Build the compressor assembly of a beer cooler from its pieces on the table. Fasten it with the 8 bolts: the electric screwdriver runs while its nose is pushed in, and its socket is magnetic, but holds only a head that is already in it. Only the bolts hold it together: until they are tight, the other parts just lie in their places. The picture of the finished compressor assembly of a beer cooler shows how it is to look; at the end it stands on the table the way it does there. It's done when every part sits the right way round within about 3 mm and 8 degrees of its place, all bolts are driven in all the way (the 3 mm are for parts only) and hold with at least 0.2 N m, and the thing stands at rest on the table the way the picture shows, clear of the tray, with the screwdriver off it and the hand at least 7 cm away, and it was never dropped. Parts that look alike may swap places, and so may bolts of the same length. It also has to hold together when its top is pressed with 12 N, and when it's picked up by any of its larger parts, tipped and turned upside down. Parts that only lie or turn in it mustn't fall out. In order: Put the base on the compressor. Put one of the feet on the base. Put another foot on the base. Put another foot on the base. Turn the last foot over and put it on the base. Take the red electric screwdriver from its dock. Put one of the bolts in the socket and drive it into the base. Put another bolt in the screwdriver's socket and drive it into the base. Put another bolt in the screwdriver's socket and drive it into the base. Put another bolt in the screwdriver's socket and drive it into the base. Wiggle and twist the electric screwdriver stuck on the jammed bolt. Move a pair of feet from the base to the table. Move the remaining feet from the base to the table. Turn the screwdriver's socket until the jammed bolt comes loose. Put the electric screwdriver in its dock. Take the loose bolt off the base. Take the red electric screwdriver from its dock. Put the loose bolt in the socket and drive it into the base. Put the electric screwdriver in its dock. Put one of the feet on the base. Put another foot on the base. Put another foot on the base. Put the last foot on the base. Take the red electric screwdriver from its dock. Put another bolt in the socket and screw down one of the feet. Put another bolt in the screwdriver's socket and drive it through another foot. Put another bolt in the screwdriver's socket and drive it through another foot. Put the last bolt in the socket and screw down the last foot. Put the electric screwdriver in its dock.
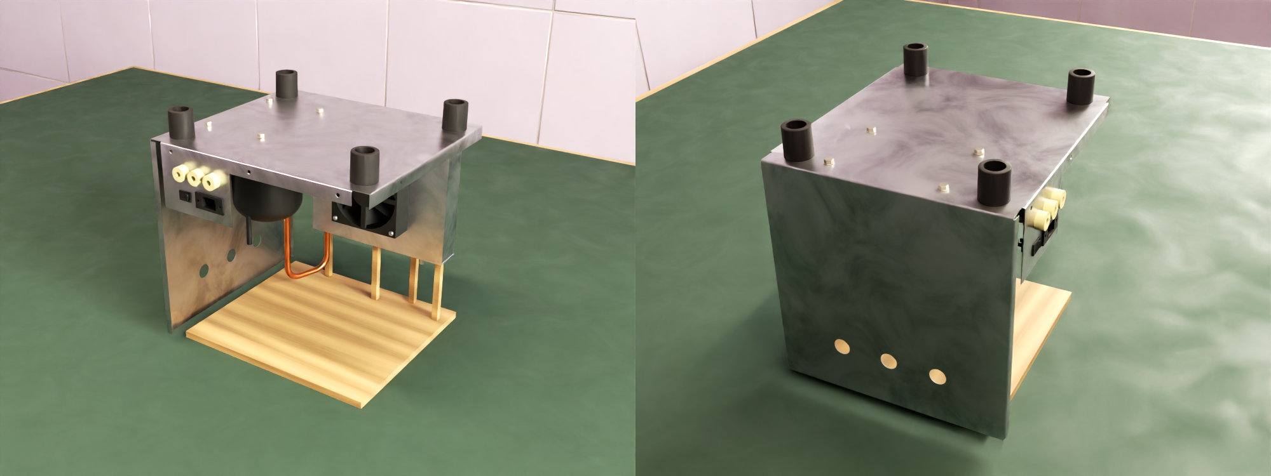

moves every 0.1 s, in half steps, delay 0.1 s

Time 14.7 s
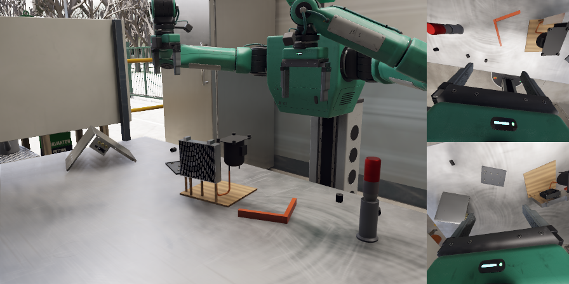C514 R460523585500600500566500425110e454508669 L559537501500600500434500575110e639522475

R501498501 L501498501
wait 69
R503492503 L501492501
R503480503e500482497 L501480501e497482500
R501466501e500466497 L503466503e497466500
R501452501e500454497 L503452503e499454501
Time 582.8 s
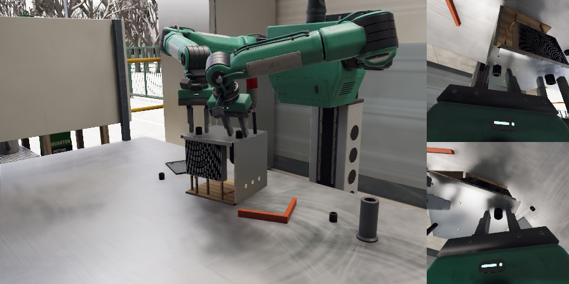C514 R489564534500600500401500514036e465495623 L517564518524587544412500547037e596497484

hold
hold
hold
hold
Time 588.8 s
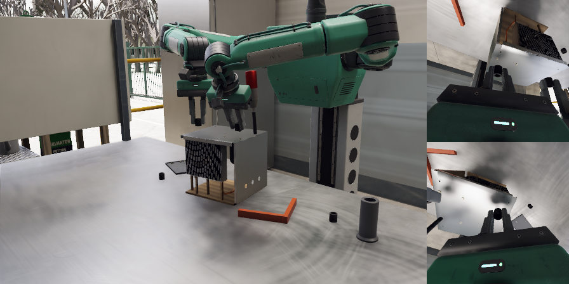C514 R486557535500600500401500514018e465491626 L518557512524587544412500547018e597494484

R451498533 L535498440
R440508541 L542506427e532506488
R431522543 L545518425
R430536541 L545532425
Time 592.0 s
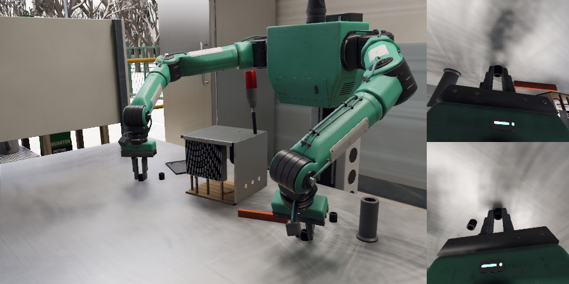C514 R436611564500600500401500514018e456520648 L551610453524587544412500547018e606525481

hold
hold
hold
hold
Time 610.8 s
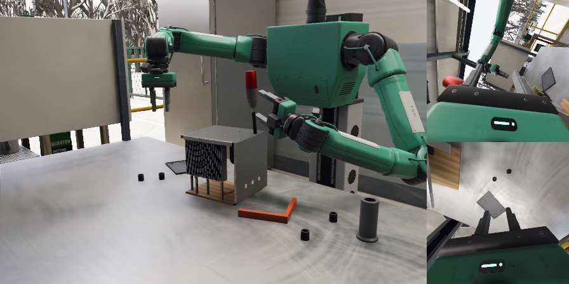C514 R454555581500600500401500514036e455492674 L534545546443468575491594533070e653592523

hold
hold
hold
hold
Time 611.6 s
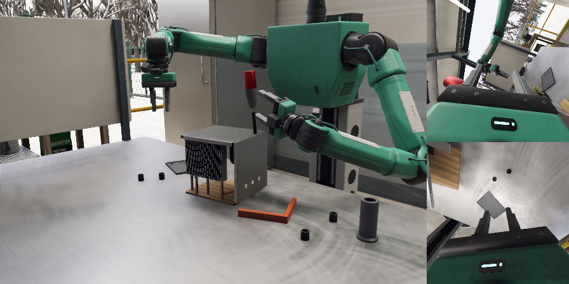C514 R454555581500600500401500514036e455492674 L534545546443468575491594533070e653592523

hold
hold
hold
hold
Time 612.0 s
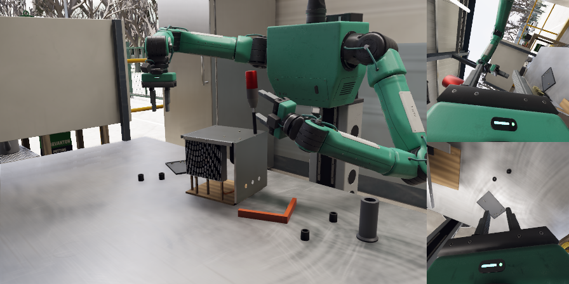C514 R454555581500600500401500514036e455492674 L534545546443468575491594533070e653592523

hold
hold
hold
hold
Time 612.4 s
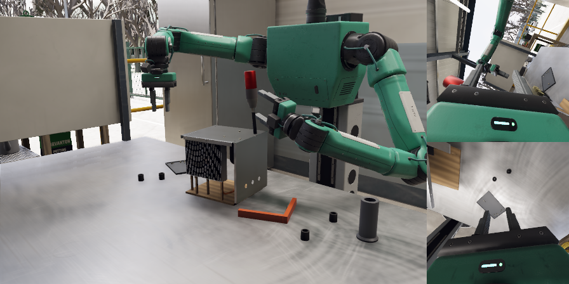C514 R454555581500600500401500514036e455492674 L534545546443468575491594533070e653592523

hold
hold
hold
hold
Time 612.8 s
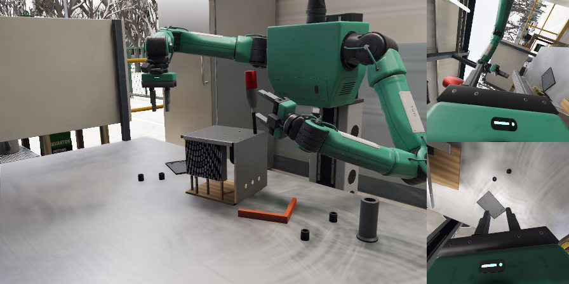C514 R454555581500600500401500514036e455492674 L534545546443468575491594533070e653592523

hold
hold
hold
hold
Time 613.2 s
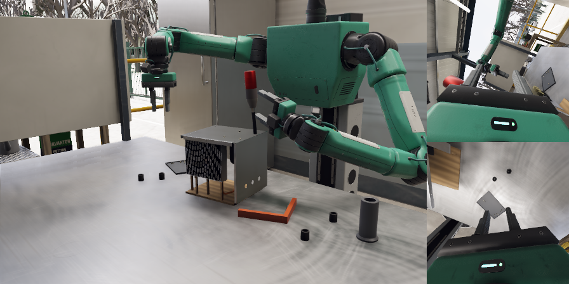C514 R454555581500600500401500514036e455492674 L534545546443468575491594533070e653592523

hold
hold
hold
hold
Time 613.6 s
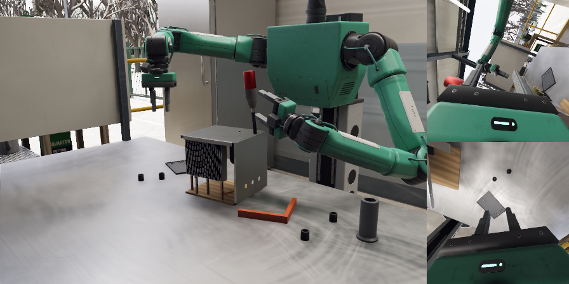C514 R454555581500600500401500514036e455492674 L534545546443468575491594533070e653592523

hold
hold
hold
hold
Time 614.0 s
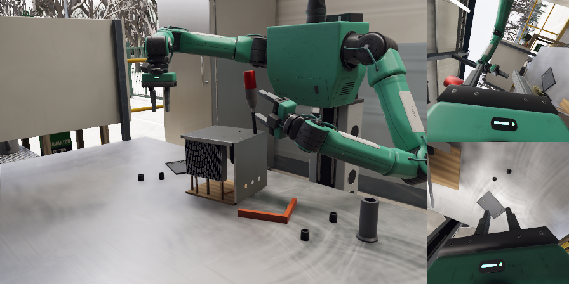C514 R454555581500600500401500514036e455492674 L534545546443468575491594533070e653592523

hold
hold
hold
hold
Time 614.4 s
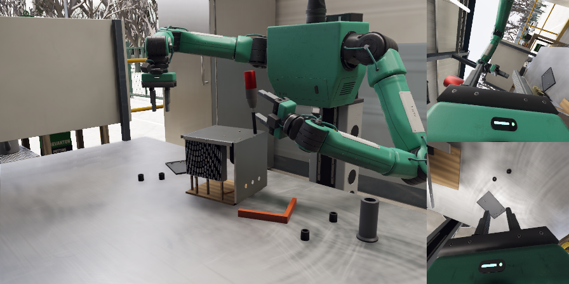C514 R454555581500600500401500514036e455492674 L534545546443468575491594533070e653592523

hold
hold
hold
hold
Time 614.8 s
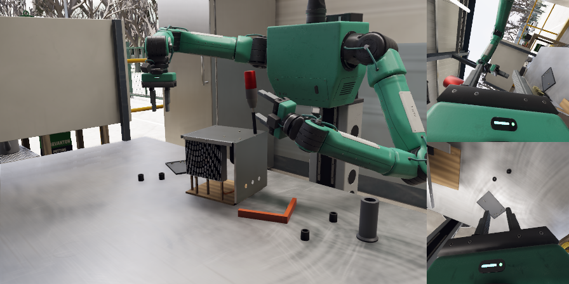C514 R454555581500600500401500514036e455492674 L534545546443468575491594533070e653592523

hold
hold
hold
hold
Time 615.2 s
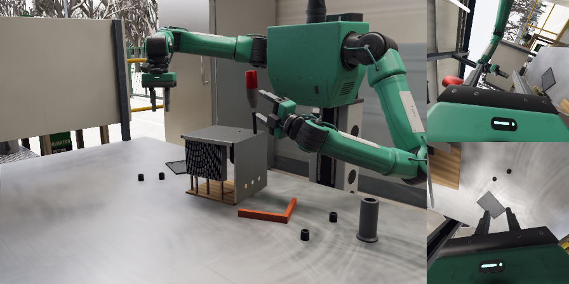C514 R454555581500600500401500514036e455492674 L534545546443468575491594533070e653592523

hold
hold
hold
hold
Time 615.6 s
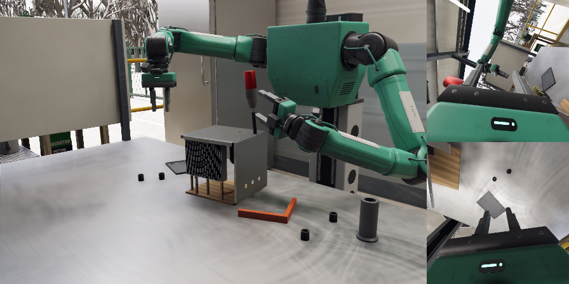C514 R454555581500600500401500514036e455492674 L534545546443468575491594533070e653592523

hold
hold
hold
hold
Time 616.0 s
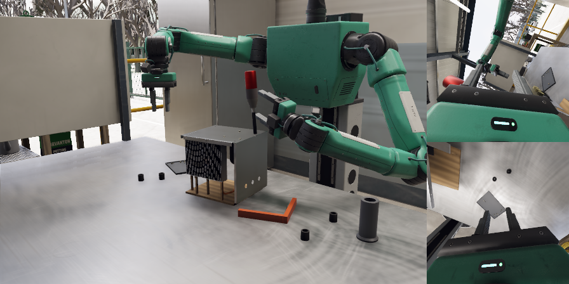C514 R454555581500600500401500514036e455492674 L534545546443468575491594533070e653592523

hold
hold
hold
hold
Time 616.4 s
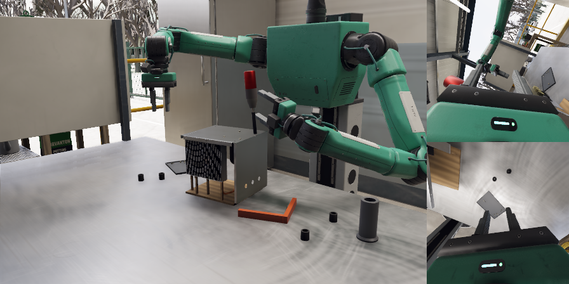C514 R454555581500600500401500514036e455492674 L534545546443468575491594533070e653592523

hold
hold
hold
hold
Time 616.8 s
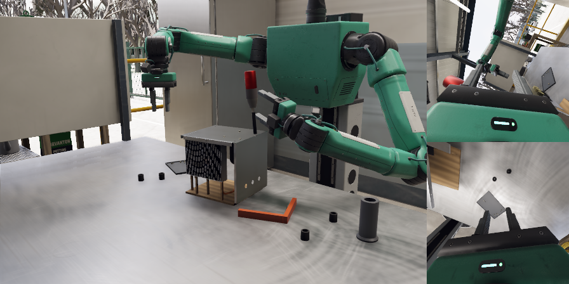C514 R454555581500600500401500514036e455492674 L534545546443468575491594533070e653592523

hold
hold
hold
hold
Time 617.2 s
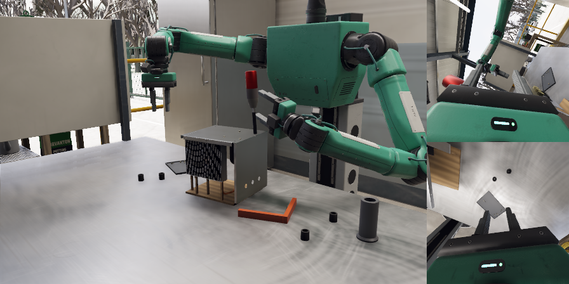C514 R454555581500600500401500514036e455492674 L534545546443468575491594533070e653592523

hold
hold
hold
hold
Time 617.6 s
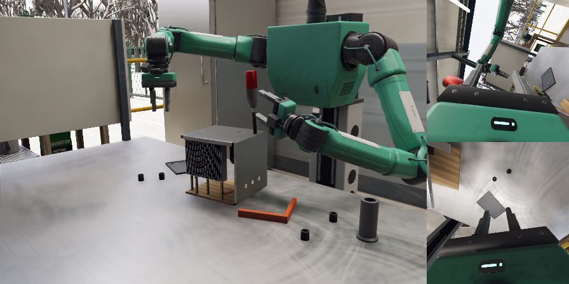C514 R454555581500600500401500514036e455492674 L534545546443468575491594533070e653592523

hold
hold
hold
hold
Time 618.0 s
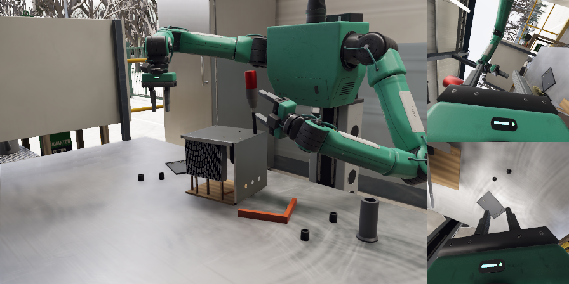C514 R454555581500600500401500514036e455492674 L534545546443468575491594533070e653592523

hold
hold
hold
hold
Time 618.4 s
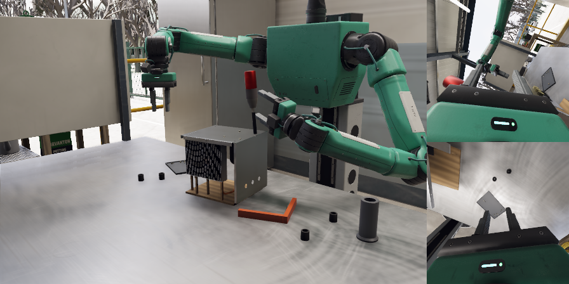C514 R454555581500600500401500514036e455492674 L534545546443468575491594533070e653592523

hold
hold
hold
hold
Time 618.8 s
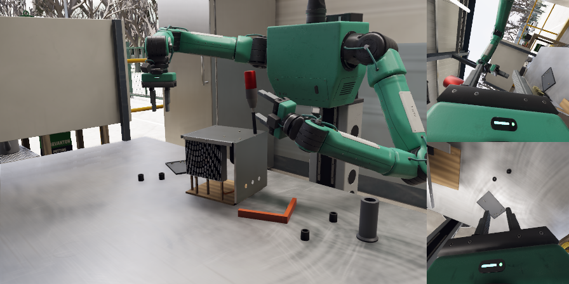C514 R454555581500600500401500514036e455492674 L534545546443468575491594533070e653592523

hold
hold
hold
hold
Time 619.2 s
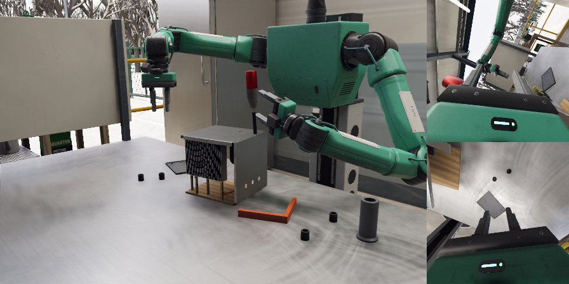C514 R454555581500600500401500514036e455492674 L534545546443468575491594533070e653592523

hold
hold
hold
hold
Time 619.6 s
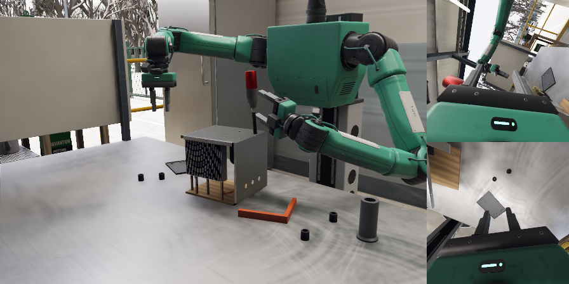C514 R454555581500600500401500514036e455492674 L534545546443468575491594533070e653592523

hold
hold
hold
hold
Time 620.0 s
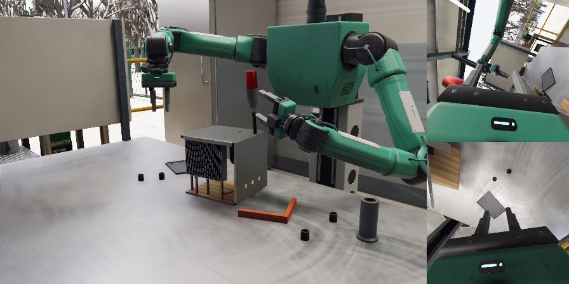C514 R454555581500600500401500514036e455492674 L534545546443468575491594533070e653592523

hold
hold
hold
hold
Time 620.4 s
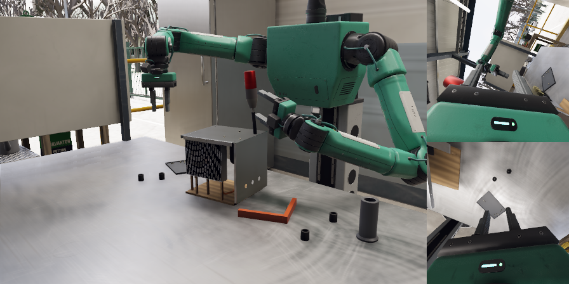C514 R454555581500600500401500514036e455492674 L534545546443468575491594533070e653592523

hold
hold
hold
hold
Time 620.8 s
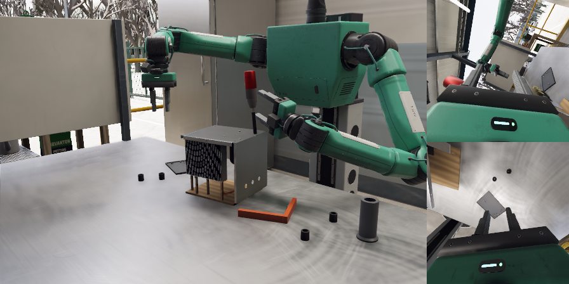C514 R454555581500600500401500514036e455492674 L534545546443468575491594533070e653592523

hold
hold
hold
hold
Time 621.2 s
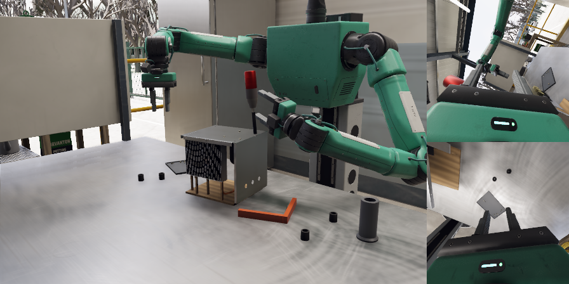C514 R454555581500600500401500514036e455492674 L534545546443468575491594533070e653592523

hold
hold
hold
hold
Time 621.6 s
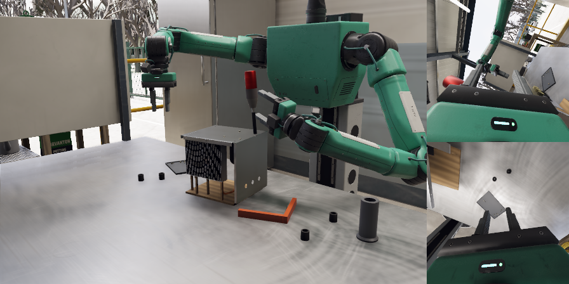C514 R454555581500600500401500514036e455492674 L534545546443468575491594533070e653592523

hold
hold
hold
hold
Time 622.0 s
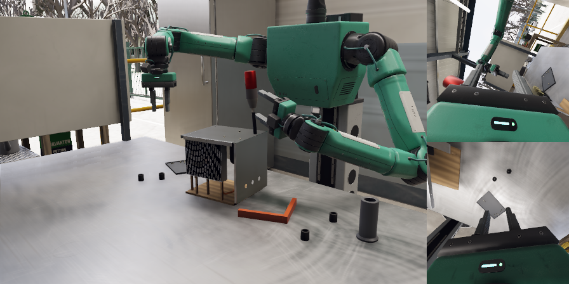C514 R454555581500600500401500514036e455492674 L534545546443468575491594533070e653592523

hold
hold
hold
hold
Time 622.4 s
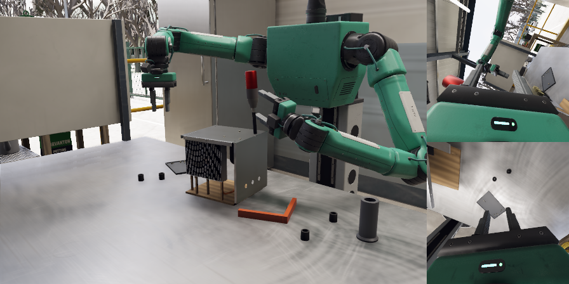C514 R454555581500600500401500514036e455492674 L534545546443468575491594533070e653592523

hold
hold
hold
hold
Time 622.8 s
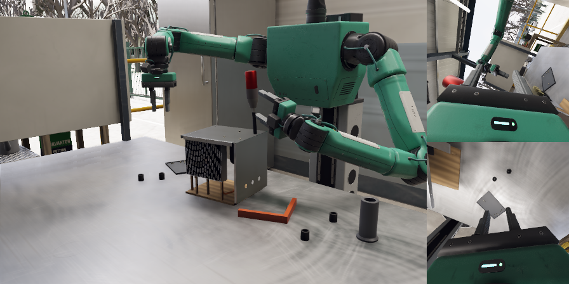C514 R454555581500600500401500514036e455492674 L534545546443468575491594533070e653592523

hold
hold
R504496502 L503500500
R511496498497502497500 L506500495
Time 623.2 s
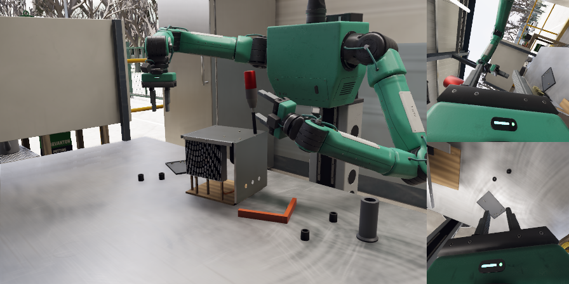C514 R454555581500600500401500514036e455492674 L535545546443468575491594533070e653592523

R522492494495504494500 L512502487
R535490488492506491500 L518506478e508502503
R548486481489508488500 L524510473
R562482474485510484500 L529510466
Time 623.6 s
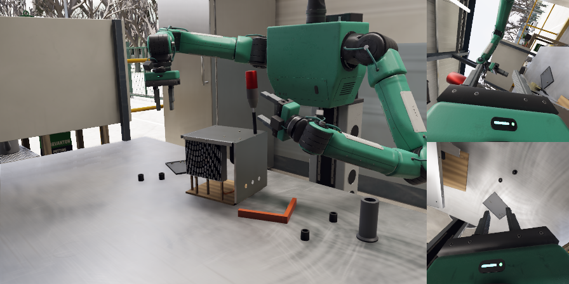C514 R461553578506600494402507518036e454493674 L538547542443468575491594533070e655592524

R574480469483514481540 L529506466499500499500
R583478466481516476540 L523496472499502493500
R587474465480514475540 L515480481499504487500
R588472464479514476528e499504496 L510458491497506481500
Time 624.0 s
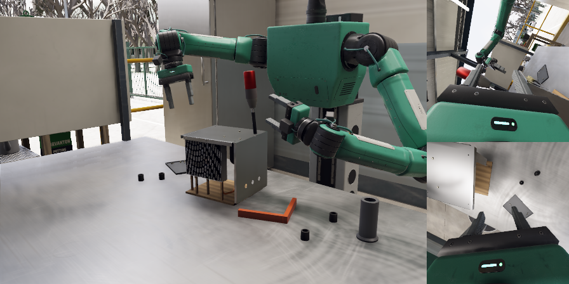C514 R478548570521596479407526526080e454495674 L542546536442471576496594533070e660588520

R585474466480516478500 L507442499496508474500
R584474468480516475500 L503428503495508470500
R577476472481514476500 L500422503495508467500
R562478477484512482500 L500418500495510464500
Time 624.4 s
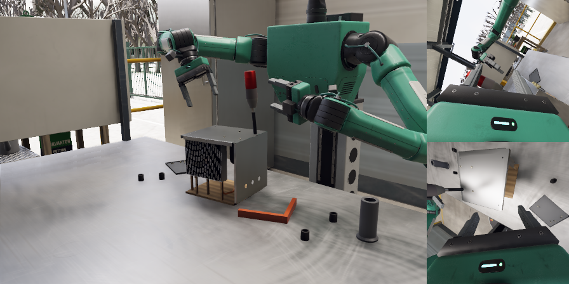C514 R495543563533587463417545532090e454496674 L543532535442487581519594529070e660574504

R548482481487508485500 L501418499495510464500
R535486488491506490500 L501418499493510466500e465422434
R522492494495504494500 L500420500493510466460
R510496499 L496428496495508464500
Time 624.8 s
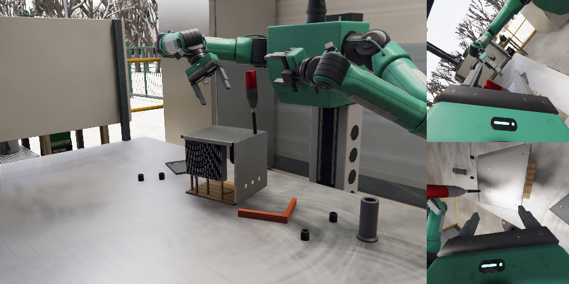C514 R503541560538582456422553532090e454498673 L543514535448505585545586522066e653556489

L488438489496508466500
L477452480496510466500
L466470468493510466500
L456486456493510466500
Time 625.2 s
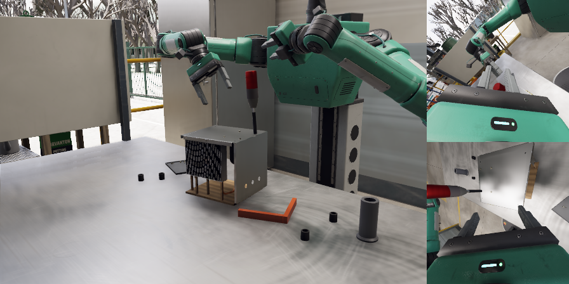C514 R503540560538581456422554532090e454498673 L538504530457521588568572515030e640542481

L450500451495510464500
L454518455495508464500
L465532464493508466500
L477550475493508466500
